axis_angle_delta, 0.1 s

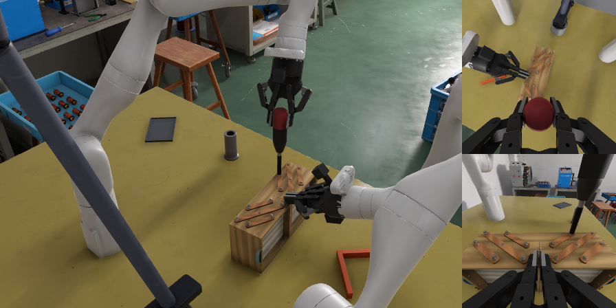R 388 -31 144, -13 92 -36, 99 14 0, 3. L 453 67 306, -45 -20 -87, -41 91 0, 35. Camera -348 -544 945, 57 56 -60, 68 -73 -4

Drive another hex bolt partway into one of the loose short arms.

right position: 0.0 -0.1 -0.4; rotation: -1.00 -0.07 0.03 0.7; gripper: 0.7
left position: -0.1 0.0 1.2; gripper: 2.1
